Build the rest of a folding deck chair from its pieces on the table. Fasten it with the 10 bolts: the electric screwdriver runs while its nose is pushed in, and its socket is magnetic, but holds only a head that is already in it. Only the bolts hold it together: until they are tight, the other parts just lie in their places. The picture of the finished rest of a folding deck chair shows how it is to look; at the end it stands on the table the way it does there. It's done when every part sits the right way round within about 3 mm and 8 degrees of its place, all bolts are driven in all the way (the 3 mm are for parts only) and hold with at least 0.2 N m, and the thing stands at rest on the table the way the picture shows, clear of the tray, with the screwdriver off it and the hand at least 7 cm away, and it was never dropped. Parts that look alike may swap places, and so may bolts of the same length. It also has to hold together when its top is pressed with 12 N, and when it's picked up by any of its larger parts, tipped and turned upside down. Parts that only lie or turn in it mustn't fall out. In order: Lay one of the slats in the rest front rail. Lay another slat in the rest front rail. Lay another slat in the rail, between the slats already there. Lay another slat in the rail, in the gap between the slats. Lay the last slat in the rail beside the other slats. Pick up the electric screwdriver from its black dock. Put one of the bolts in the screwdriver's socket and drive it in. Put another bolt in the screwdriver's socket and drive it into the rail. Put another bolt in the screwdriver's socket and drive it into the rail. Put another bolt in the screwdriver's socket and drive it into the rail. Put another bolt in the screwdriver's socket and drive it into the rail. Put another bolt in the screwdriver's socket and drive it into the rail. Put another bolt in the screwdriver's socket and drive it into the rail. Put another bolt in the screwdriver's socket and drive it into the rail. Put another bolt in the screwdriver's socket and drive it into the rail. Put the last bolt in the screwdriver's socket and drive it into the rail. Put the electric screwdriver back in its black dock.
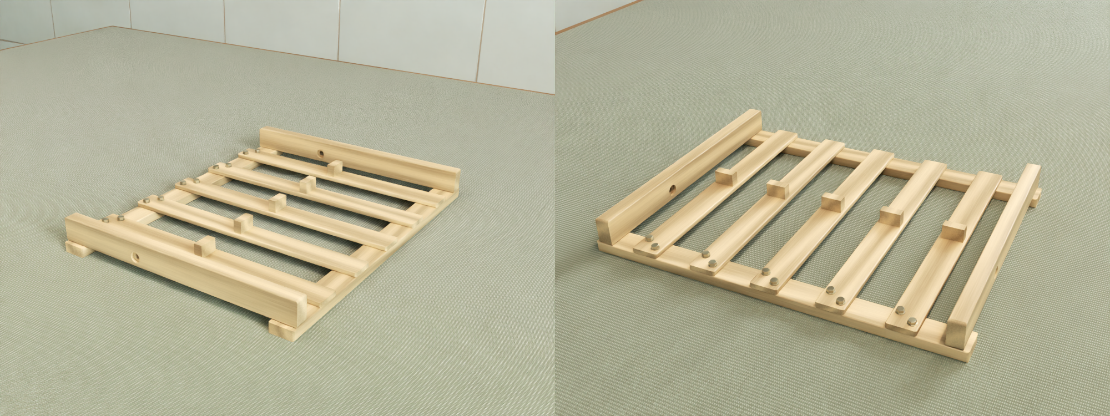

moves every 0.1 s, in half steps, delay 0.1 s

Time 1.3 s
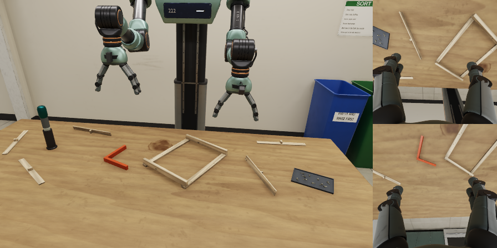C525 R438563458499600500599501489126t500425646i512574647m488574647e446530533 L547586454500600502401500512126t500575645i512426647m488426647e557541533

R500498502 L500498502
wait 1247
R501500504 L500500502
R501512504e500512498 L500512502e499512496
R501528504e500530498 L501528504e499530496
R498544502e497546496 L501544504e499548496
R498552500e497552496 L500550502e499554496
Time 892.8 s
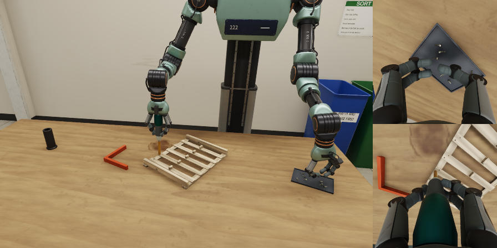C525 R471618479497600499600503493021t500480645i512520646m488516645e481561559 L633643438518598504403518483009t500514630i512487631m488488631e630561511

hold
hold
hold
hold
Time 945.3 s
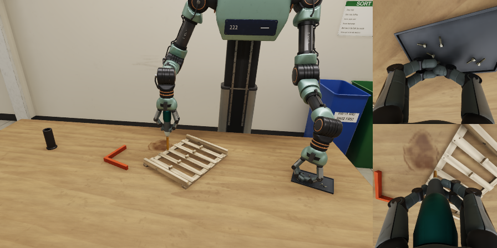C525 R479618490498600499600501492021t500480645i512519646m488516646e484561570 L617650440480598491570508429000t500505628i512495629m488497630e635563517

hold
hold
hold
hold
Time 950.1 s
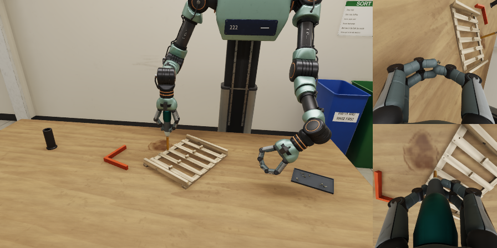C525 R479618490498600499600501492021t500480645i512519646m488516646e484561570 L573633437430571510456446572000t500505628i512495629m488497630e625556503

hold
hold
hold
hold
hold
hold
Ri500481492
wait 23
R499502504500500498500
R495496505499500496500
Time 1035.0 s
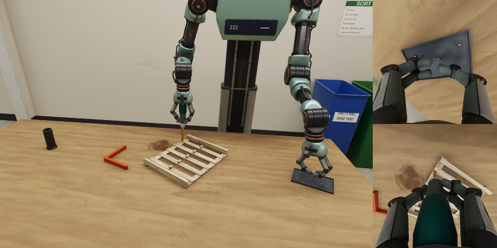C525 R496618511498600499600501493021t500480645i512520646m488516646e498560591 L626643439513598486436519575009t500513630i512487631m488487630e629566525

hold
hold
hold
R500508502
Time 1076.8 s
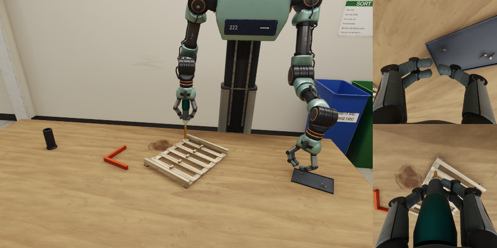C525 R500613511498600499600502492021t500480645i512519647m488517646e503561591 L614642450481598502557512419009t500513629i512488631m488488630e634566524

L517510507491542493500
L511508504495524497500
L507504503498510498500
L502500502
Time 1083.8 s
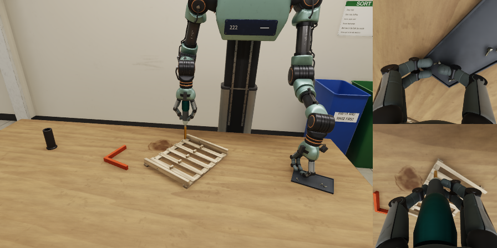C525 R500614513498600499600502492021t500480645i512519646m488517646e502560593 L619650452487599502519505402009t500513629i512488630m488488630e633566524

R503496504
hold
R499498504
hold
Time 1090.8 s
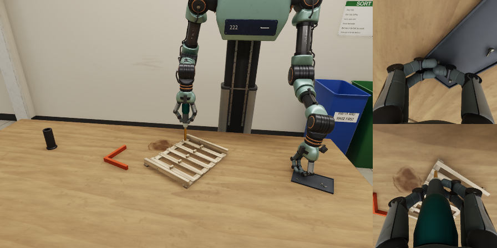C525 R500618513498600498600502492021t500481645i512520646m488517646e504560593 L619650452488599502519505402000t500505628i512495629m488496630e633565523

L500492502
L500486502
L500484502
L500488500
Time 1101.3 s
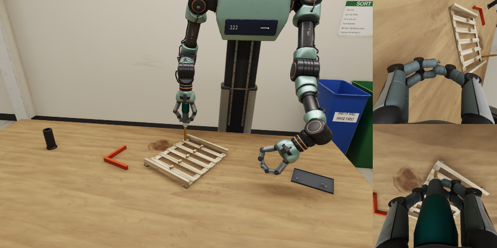C525 R499617513499600499600501492021t500481645i512520646m488517646e501560593 L573633437429570511457445571000t500505628i512495630m488496630e625555501

R463504508497500466500
R459506509498500462500
R459508509498500460500
R461510506498500462500
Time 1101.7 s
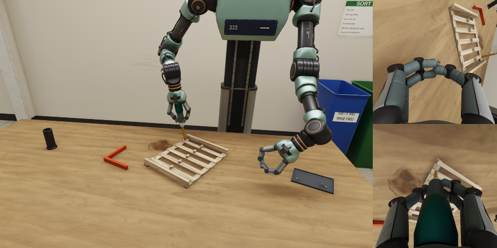C525 R493618513520598497598480493021t500481645i512520646m488517646e472547593 L572633437429570511457445571000t500505628i512495630m488496630e625555502

R463512508498500464500
R469512507497500468500
R477508506498500476500
R487502504499500484500
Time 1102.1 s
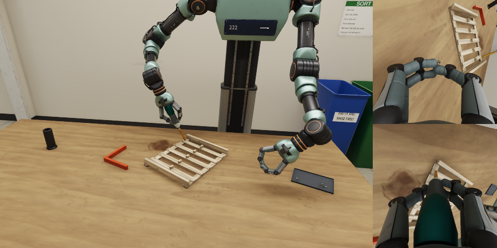C525 R486620514541591495591458493021t500481645i512520646m488517646e457535590 L572633437429570511457445571000t500505628i512495630m488496630e625555502

R494492503501500492500i500480492
R499484504499500496500
R502482502
R504482497
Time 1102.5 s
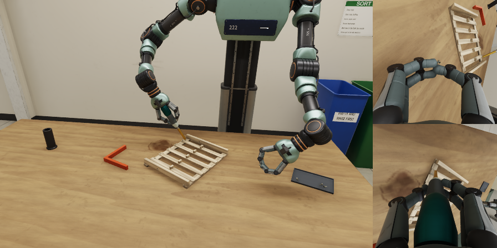C525 R484620514551586494586449493021t500481645i512520646m488517646e455532589 L572633437429570511457445571000t500505628i512495630m488496630e625555502

R512478486500500498500
R524472472
R539470451499500496500
R552470435499500494500
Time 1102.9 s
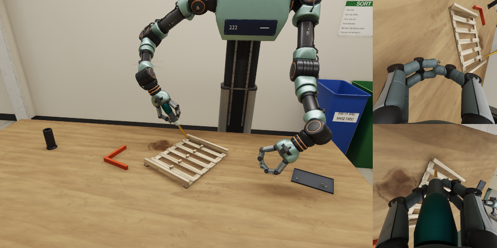C525 R486616512552585494585448494021t500481645i512520646m488517646e454532587 L572633437429570511457445571000t500505628i512495630m488496630e625555502

R561472425497500492500
R564474421497500494500
R564476419497502494500
R562476417497502492500
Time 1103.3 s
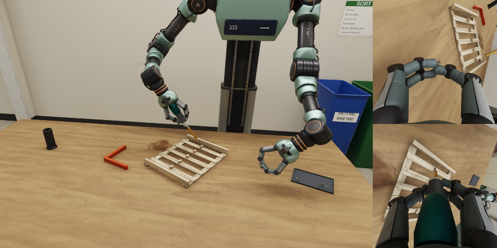C525 R497611497556583493583444494021t500481645i512520646m488517646e466548580 L572633437429570511457445571000t500505628i512495630m488496630e625555502

R564478419497502492500
R564478419497500492500
R565476416497500492500
R565474414497500494500
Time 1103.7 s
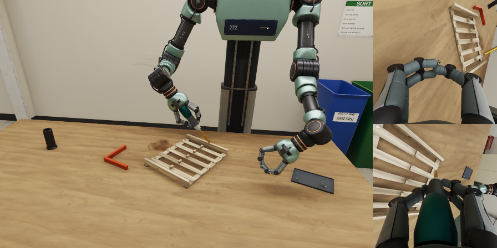C525 R510607479560579491579439494021t500481645i512520646m488517646e482561565 L572633437429570511457445571000t500505628i512495630m488496630e625555502

R565474416497502494500
R564476421497502494500
R564476421497500492500
R562476421495500493500
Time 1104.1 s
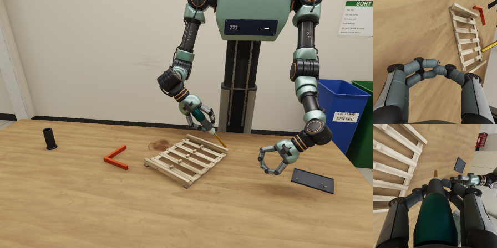C525 R521603464563577489577436495021t500481645i512520646m488517646e497565547 L572633436429570511457445571000t500505628i512495630m488496630e625555502

R555478428497502494500
R549480437497502494500
R535484454
R522490472498500498500t500523490
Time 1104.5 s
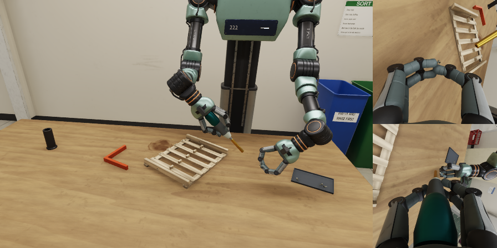C525 R535599446568573488573432496021t500481645i512520646m488517646e507563532 L573633436429570511457445571000t500505628i512495630m488496630e625556502

R510492488
hold
R501496504
hold
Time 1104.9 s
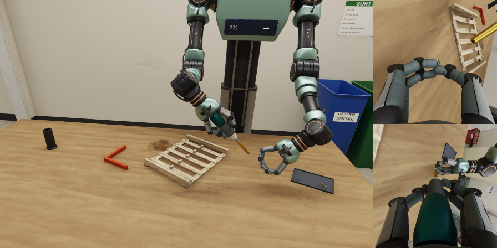C525 R538598442568572487572431497021t500481645i512520646m488517646e509562529 L573633437429570511457445571000t500505628i512495630m488496630e625556502

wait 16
Rm500485495
hold
hold
hold
Rm500485494
R500498502502502500500
R506504499508508499500 L498496502
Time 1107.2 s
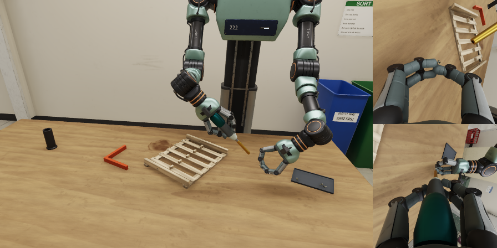C525 R538598442568572487572431497021t500481645i512520646m488517646e509562529 L573633437429570511457445571000t500505628i512495630m488496630e625556502

R513510496516516497500 L496494503
R521518493526526496500 L496492503
R527524492530532495500 L497492505
R527524492526528496500 L495492505
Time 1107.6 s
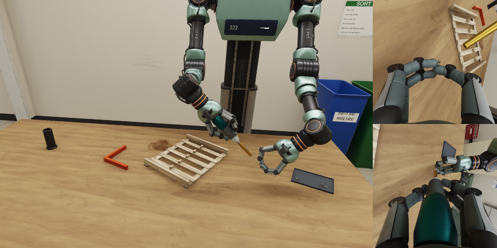C525 R540600441568572487571431486021t500481645i512520646m488517646e511561528 L572633436429570511457445571000t500505628i512495630m488496630e625556502

R521518495520522497500 L495490505
R514510498 L496492503
R508504501504504501500 L498494502
R502500502 L498494502
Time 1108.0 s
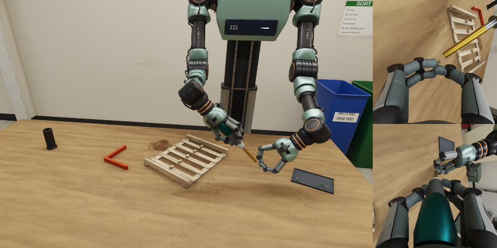C525 R545605439568572487564433462021t500481645i512520646m488517646e515561526 L571631437429570511457445571000t500505628i512495630m488496630e624556503

hold
hold
hold
hold
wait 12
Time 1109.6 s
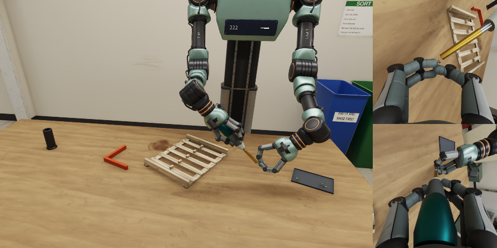C525 R545606439568573488564434461021t500481645i512520646m488517646e515561526 L571631437429570511457445571000t500505628i512495630m488496630e624556504

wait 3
Ri500479491
hold
hold
Ri500480492
hold
L498498502
L496498499
L494498499
L494494499
L496494503
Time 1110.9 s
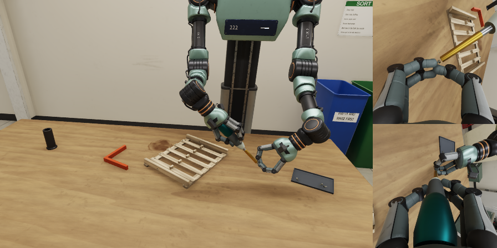C525 R545606439568573488564434461021t500480645i512520646m488517646e515561526 L570631436429570511457445571000t500505628i512495630m488496630e624556503

L496492503
hold
L498494502
L498494502
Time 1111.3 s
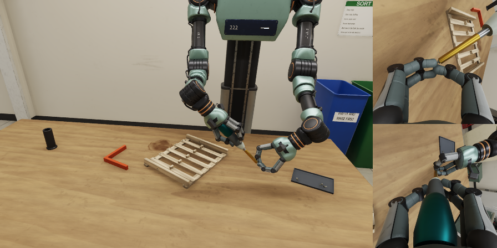C525 R545606439568573488564434461021t500480645i512520646m488517646e515561526 L569630436429570511457445571000t500505628i512495630m488496630e623556503

hold
L499496504
hold
hold
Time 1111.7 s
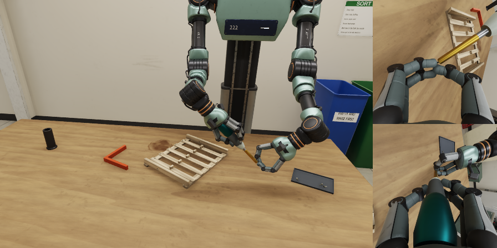C525 R545606439568573488564434461021t500480645i512520646m488517646e515561526 L569630436429570511457445571000t500505628i512495630m488496630e623556503

hold
hold
hold
hold
hold
L500496502
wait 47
L500498502t500499500
Lt500502500i500498500m500498500
Lt500506501i500494501m500494501
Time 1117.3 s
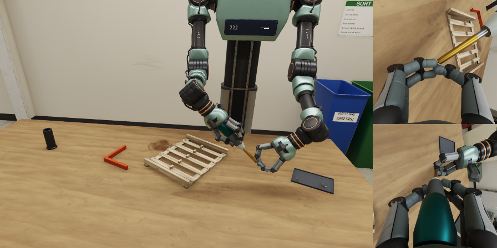C525 R545606439568573488564434461021t500480645i512520646m488517646e515561526 L569630436429570511457445571000t500505628i512495630m488496630e623556503

L501498504t500508501i500492501m500492501
Lt500507501
Lt500505500i500497500
Ri500479491 Lt500502500
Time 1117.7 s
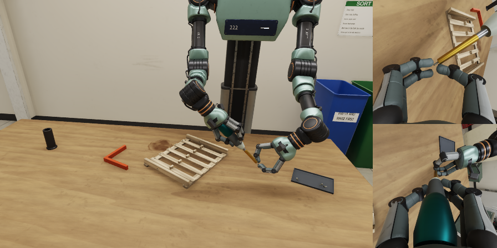C525 R545606439568573488564434461021t500480645i512520646m488517646e515561526 L569630436429570511457445571006t500512629i512489631m488489631e623556503

R500496502
Lt500499500
L500496502
L504492501
R498494502 L512486502498502500500
R493490505 L524484500494506499500
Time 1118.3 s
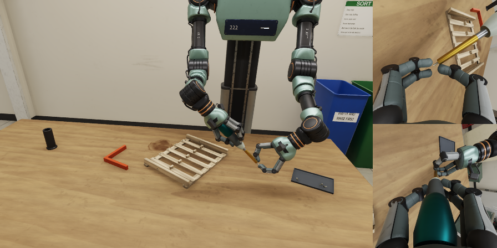C525 R545606439568573488564434461021t500480645i512520646m488517646e515561526 L569630436429570511457445571009t500514629i512488630m488488631e623556503

R482484513500500502500 L535484500483516497500
R471480523499500506500 L542490499473528494500
R457480537500498512500 L551496500463544494500
R448482553499496518500 L557502499452556492500
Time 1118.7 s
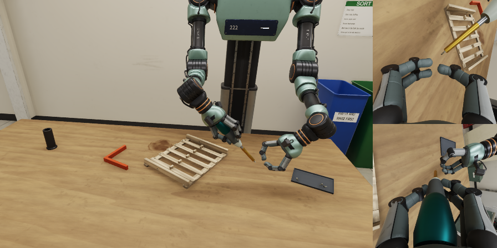C525 R542604441566574488565435461021t500480645i512520646m488517646e513562528 L575627436432572511464454581009t500513629i512488630m488488631e626558505

R440490566500494524500 L559508499448562490500
R434494580501494528500 L561512500446568491500
R432498582503494528500 L561512500450570490500
R433500584503494530500 L561512500450574490500
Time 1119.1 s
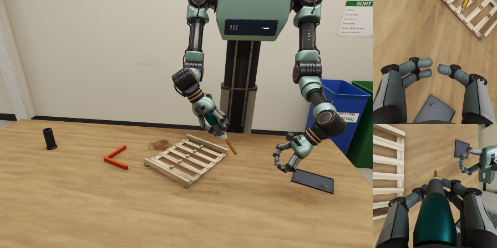C525 R530602453554583489576446463021t500480645i512519646m488517646e509565538 L587629435441580511501488599009t500513629i512488630m488488631e630558505

R433502584503492530500 L561510498452576490500
R435504584503492530500 L561510498456576489500
R436504583503492530500 L559510499460576488500
R436506583503492532500 L559512499460578490500
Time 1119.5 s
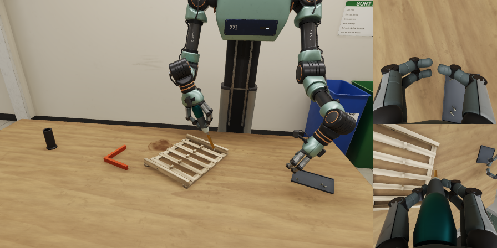C525 R517603468538592492586461466021t500480645i512519646m488517646e502567552 L598631435452587510546515587009t500513629i512488630m488488631e634558505

R438506583503492532500 L559512499464578490500
R438510583505492530500 L561514500466582489500
R440514579504494528500 L561512498470582491500
R443518572504494528500 L561512498472584490500
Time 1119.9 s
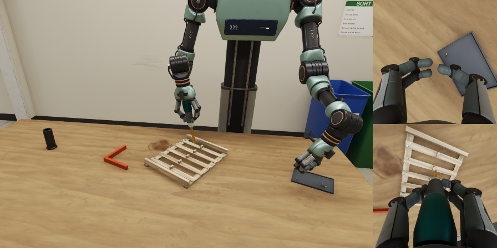C525 R504604485518598495594482471021t500481645i512520646m488517646e496566567 L610634435464593509585529544009t500513629i512488630m488488631e637557505

R455522560504494522500 L559512499474582490500
R470524541503496516500 L555512499478578489500
R482524525502498510500 L549512500482566491500
R494518513 L536512498487552494500
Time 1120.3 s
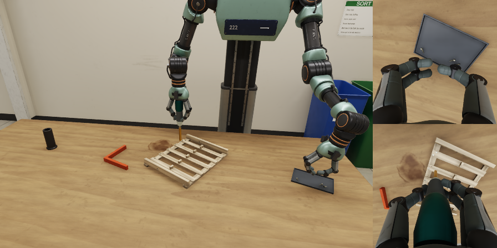C525 R492610499500600498597500475021t500481645i512520646m488517646e491562579 L624638435478597509594524478009t500513629i512488630m488488631e640557504

R499510506 L520510501493532497500
L510506500495516497500
R500500502 L504500501498506498500
hold
